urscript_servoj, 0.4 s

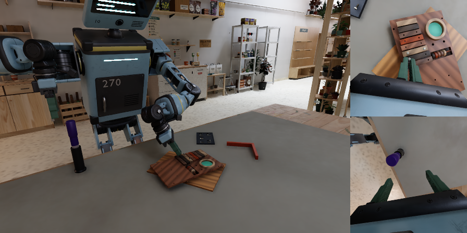R joints 118 77 -87 134 -81 96 -29, 338 -331 282, 0 0 -100, 100 -7 0, 85. L joints 76 11 -81 86 34 -107 127, 496 91 51, 26 42 -87, 85 -53 0, 6. Torso joints 458. Base. Camera 1143 -336 472, -80 51 -31, 55 83 -3
servoj([2.0565, 1.3478, -1.5199, 2.3345, -1.4211, 1.6815, -0.5020]) # right
rq_move(57) # right
servoj([1.3326, 0.1959, -1.4174, 1.4938, 0.5902, -1.8746, 2.2125]) # left
rq_move(241) # left
set_torso([0.458])
set_base([0.000, 0.000, 0.0000])

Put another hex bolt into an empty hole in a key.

servoj([1.3262, 0.1942, -1.4206, 1.4842, 0.5839, -1.8648, 2.2114]) # left
rq_move(255) # left
